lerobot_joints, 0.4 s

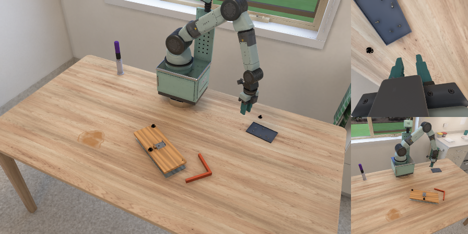R joints -88 44 -11 112 17 25 2, 80 407 116, 0 0 -100, 89 -46 1, 30. Camera 1369 608 1160, -68 -32 -66, -44 90 1
{"j1.pos": -88.4, "j2.pos": 44.1, "j3.pos": -10.9, "j4.pos": 112.4, "j5.pos": 17.4, "j6.pos": 25.2, "j7.pos": 2.0, "grip.pos": 31}

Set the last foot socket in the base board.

{"j1.pos": -96.1, "j2.pos": 51.3, "j3.pos": -7.7, "j4.pos": 102.2, "j5.pos": 13.4, "j6.pos": 27.6, "j7.pos": -1.8, "grip.pos": 31}
